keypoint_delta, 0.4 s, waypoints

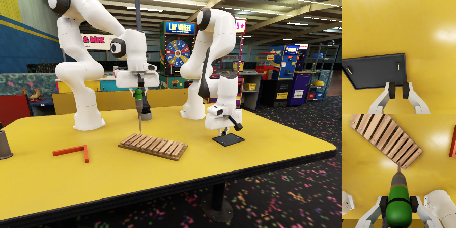R -155 157 812, 0 100 0, -95 0 -31, 36. L 264 344 779, 0 100 0, -92 0 -40, 11. Camera 401, 0 30 95, 100 -1 0

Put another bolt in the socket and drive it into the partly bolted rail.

R493501499466499489535499511 L501500500498500500498500500
